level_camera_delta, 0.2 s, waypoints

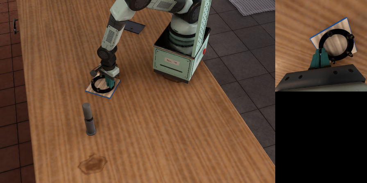R -134 1119 1038, 0 100 -1, -77 0 63, 7. Camera 1928, 0 75 66, 100 0 0

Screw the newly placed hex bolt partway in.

R500500500500548500498
